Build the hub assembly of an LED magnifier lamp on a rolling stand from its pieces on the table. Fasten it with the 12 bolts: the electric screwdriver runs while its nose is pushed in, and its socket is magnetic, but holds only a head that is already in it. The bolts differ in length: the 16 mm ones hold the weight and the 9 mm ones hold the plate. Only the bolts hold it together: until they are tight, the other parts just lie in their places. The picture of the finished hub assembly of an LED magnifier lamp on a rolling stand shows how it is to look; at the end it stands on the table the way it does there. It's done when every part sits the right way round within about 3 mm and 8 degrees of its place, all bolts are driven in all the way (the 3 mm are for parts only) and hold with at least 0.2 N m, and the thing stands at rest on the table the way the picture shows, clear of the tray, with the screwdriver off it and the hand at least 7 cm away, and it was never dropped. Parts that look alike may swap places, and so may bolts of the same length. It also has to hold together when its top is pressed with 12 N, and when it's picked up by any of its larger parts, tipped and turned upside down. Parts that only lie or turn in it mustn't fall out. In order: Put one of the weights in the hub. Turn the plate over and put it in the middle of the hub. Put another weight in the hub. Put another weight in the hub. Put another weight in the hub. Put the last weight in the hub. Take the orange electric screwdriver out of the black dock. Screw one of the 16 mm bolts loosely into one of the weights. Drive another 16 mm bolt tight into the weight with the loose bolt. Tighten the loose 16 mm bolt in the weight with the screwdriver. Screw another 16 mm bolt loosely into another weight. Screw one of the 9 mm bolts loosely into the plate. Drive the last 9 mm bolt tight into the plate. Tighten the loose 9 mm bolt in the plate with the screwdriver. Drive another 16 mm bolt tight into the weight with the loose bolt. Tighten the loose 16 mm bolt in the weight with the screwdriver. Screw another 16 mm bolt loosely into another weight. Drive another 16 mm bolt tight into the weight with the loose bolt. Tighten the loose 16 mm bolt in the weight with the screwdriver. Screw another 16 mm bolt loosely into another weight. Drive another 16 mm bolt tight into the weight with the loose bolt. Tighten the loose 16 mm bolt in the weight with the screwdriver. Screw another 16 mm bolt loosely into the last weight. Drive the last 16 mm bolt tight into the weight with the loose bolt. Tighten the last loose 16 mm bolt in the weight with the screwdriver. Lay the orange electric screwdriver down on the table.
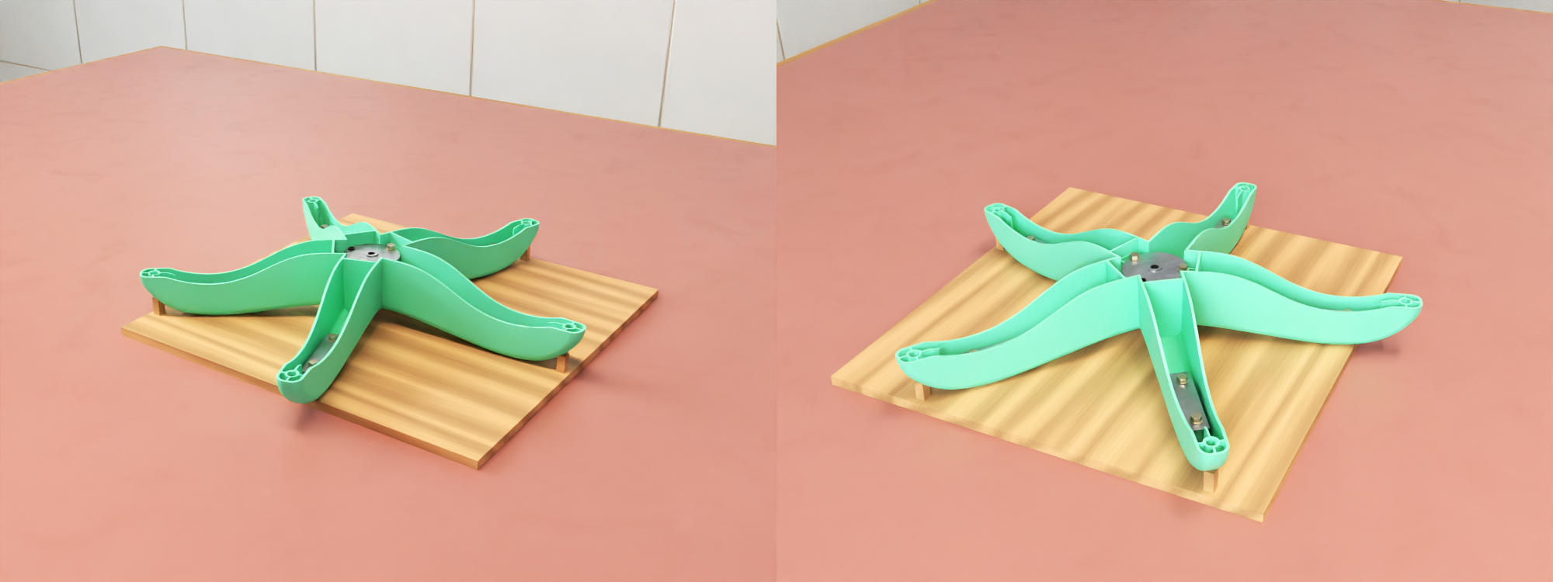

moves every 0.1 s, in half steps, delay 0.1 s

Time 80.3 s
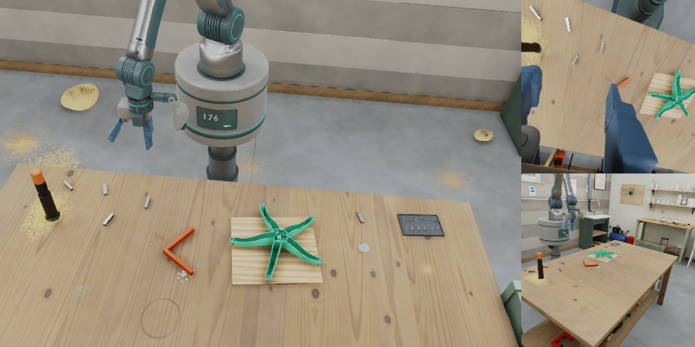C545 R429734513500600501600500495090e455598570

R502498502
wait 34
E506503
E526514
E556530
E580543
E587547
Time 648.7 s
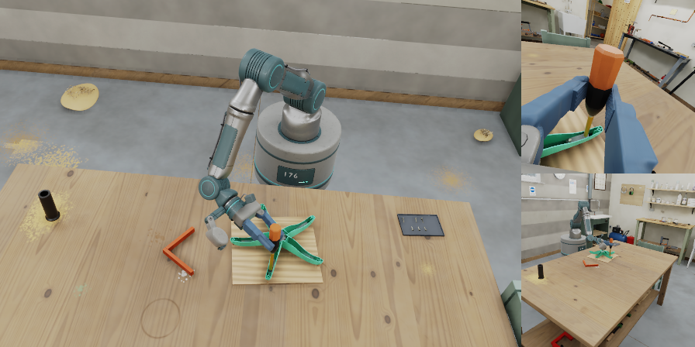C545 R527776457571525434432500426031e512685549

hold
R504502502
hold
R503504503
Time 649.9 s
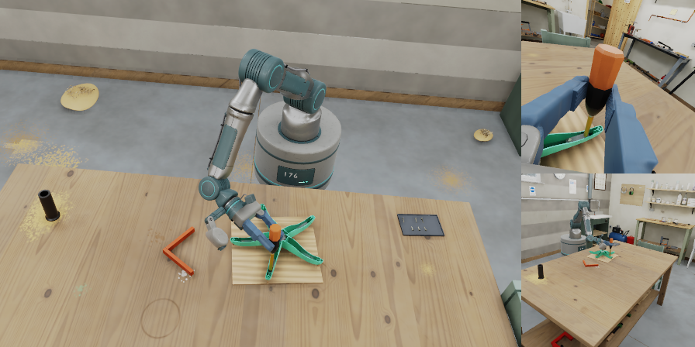C545 R527776457571525434432500426031e512685548

R503504503
hold
hold
hold
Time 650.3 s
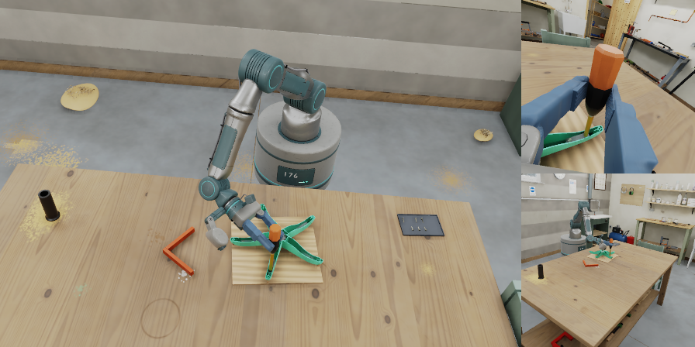C545 R527777457571525434432500426031e512685548

hold
hold
hold
hold
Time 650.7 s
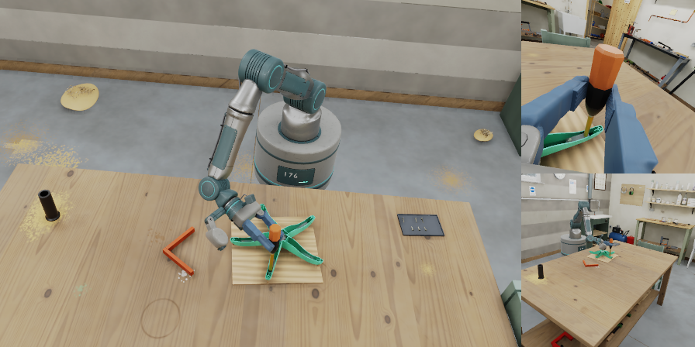C545 R527777457571525434432500426031e512686548

hold
hold
hold
hold
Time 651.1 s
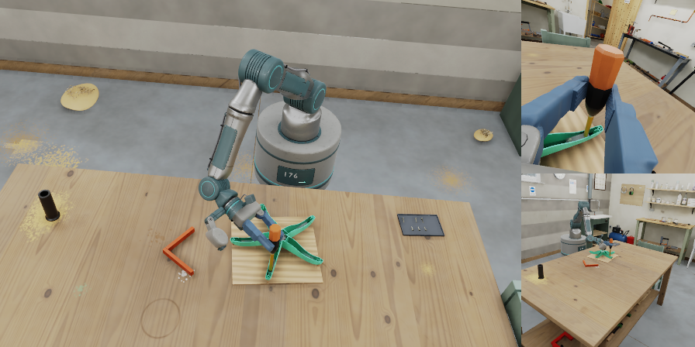C545 R527777457571525434432500426031e512686548

hold
hold
hold
R503502503
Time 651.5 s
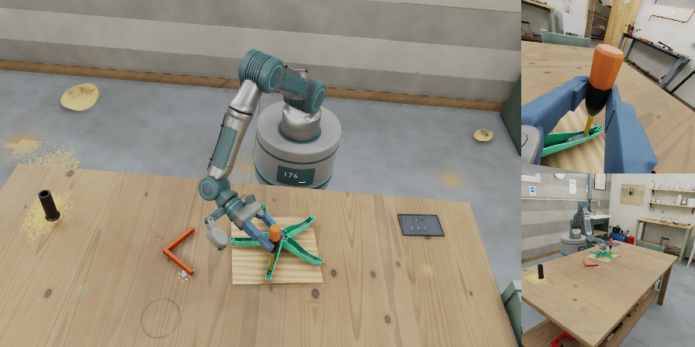C545 R527777457571525434432500426031e512686548

R503504503
hold
hold
hold
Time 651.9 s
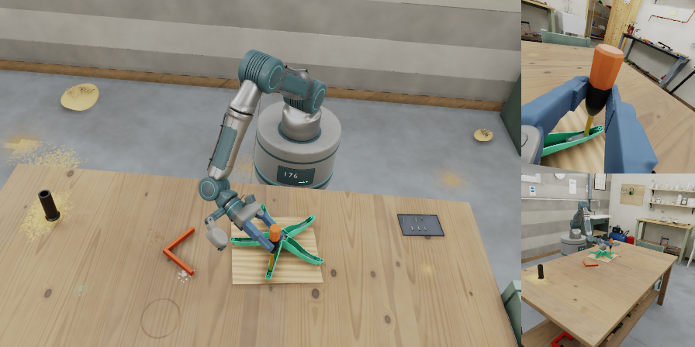C545 R527777457571524434432500426031e511686548

hold
R503502500
R503504500
hold
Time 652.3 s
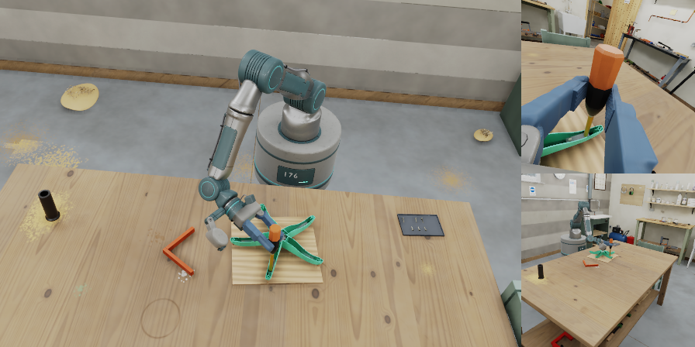C545 R526777457571525434432500426031e511686548

hold
R503502503
hold
hold
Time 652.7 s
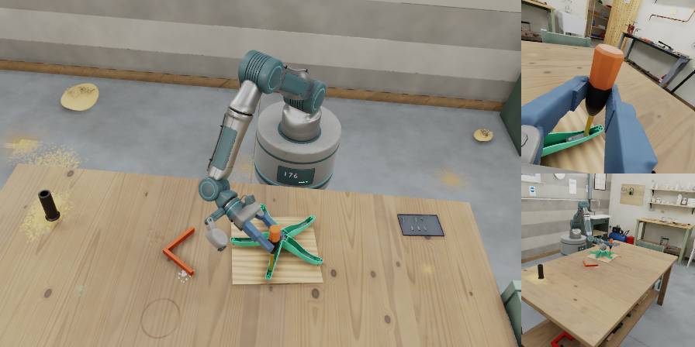C545 R526777457571525434432500426031e511686548

hold
hold
hold
hold
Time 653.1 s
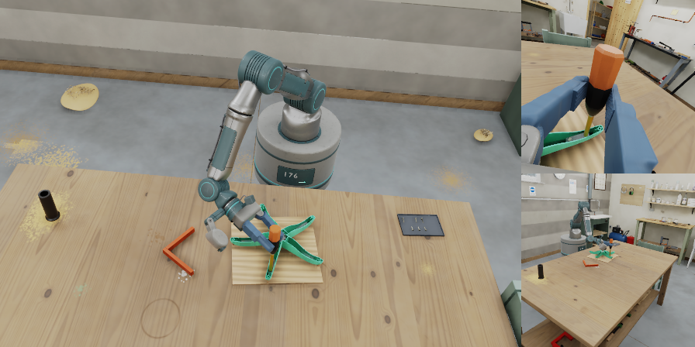C545 R527777457572525435433500426031e511686548

hold
hold
hold
hold
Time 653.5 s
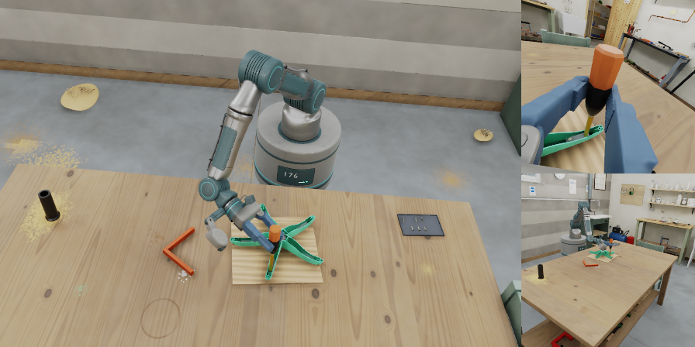C545 R526777457571525434432500426031e511686548

hold
R503500503
R503496503
R504496507496502501500
R506496519487502504500
R508496530477500505500
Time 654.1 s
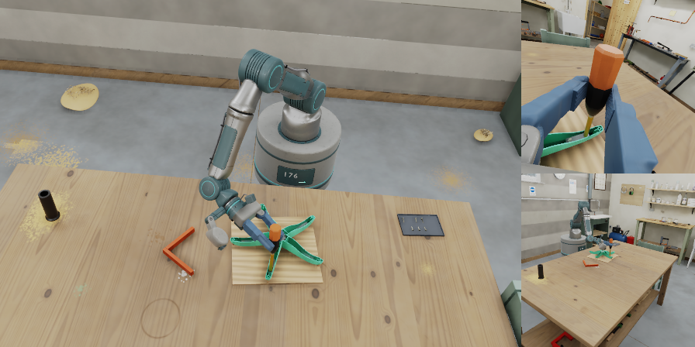C545 R527777457571524433432498427031e512685548

R512496537472498508500
R514498539471498508500
R514500538472498508500
R510502535474498506500
